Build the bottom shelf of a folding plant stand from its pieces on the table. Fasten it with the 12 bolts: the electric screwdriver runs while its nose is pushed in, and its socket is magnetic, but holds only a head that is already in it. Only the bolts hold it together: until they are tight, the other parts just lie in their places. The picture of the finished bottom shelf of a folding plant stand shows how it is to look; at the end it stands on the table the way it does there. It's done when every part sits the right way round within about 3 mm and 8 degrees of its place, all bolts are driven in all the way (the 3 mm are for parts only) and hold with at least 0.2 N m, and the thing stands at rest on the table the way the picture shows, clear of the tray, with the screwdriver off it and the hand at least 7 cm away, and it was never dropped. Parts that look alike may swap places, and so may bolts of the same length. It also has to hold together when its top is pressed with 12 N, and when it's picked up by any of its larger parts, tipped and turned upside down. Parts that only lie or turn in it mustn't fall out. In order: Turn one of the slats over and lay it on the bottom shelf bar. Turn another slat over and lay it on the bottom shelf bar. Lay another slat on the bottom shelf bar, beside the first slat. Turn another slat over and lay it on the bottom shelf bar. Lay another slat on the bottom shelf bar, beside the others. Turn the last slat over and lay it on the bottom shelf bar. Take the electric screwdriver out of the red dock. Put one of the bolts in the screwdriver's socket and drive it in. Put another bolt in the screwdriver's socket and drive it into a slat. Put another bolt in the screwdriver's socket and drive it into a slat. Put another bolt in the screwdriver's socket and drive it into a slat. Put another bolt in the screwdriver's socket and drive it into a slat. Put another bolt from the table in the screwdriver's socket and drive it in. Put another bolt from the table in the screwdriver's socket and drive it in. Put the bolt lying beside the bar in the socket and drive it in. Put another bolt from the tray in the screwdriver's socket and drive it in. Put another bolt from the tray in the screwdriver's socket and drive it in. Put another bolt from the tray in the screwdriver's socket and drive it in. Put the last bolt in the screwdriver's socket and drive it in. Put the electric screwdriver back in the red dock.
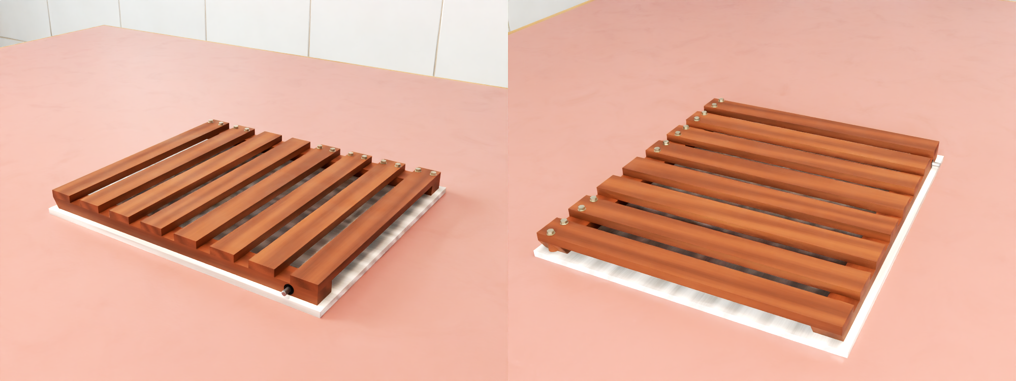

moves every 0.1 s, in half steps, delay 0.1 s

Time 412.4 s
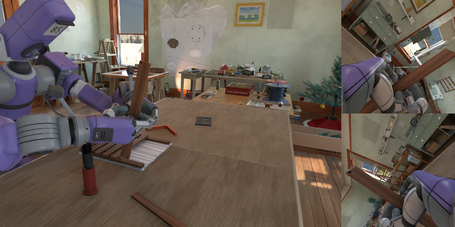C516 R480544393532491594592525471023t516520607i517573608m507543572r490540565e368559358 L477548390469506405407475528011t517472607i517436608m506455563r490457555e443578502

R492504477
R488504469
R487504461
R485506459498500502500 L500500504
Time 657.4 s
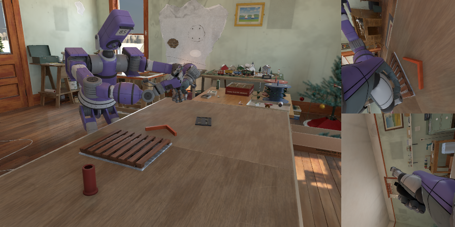C516 R512535567542433561584503446000t569594579i521535577m505531566r489531566e399561555 L514582574516557420598479505000t517459606i519448609m507455562r490457555e511551681

L498500500496486494500
L500498500498492496500
hold
L500498500
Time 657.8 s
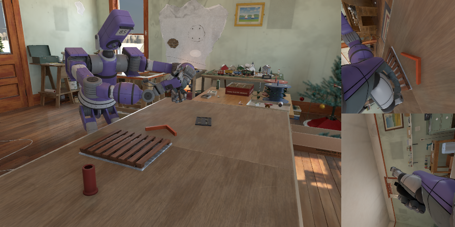C516 R512535567542433561584503446000t569594579i521535577m505531566r489531566e399561556 L515582574526555421596475514000t518459607i519448608m507455562r490457555e510550685

hold
hold
L500500500
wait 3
L500502502500502500500
hold
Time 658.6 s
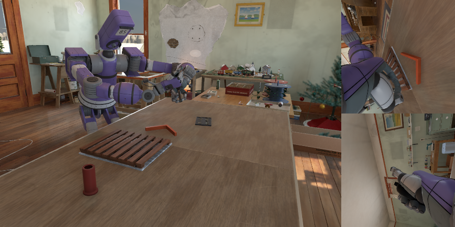C516 R512535567542433561584503446000t569594579i521535577m505531566r489531566e399561556 L515582574526555421596475514000t518459607i519448608m507455562r490457555e510550685

L500500502500502502500
hold
L500500500
hold
